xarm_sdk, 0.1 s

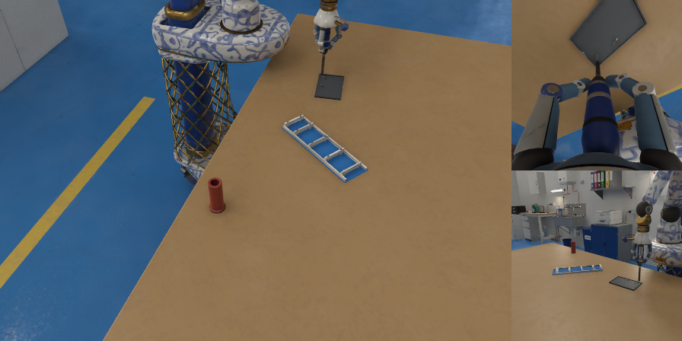R 378 8 129, 0 0 -100, -91 -41 0, 21, tips 0 -18 146, 21 10 146, -10 9 145. Base. Camera 664 -1550 1056, -24 67 -71, 94 33 -1
arm.set_servo_cartesian([377.6, 8.5, 128.8, 179.9, -0.2, -65.6])
arm.set_gripper_position(123)
arm.move_thumb(0.0, -17.6, 145.6)
arm.move_index(21.1, 10.3, 145.9)
arm.move_middle(-10.3, 9.1, 145.2)
base.move(0.0, 0.0, 0.0)

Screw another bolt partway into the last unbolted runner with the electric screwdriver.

arm.set_servo_cartesian([380.2, 7.3, 129.1, 179.9, -0.2, -65.6])
arm.set_gripper_position(119)
arm.move_thumb(0.0, 12.1, 126.5)
arm.move_index(-14.9, -10.7, 117.9)
arm.move_middle(20.4, -11.5, 115.7)
base.move(-0.1, 0.1, 0.0)
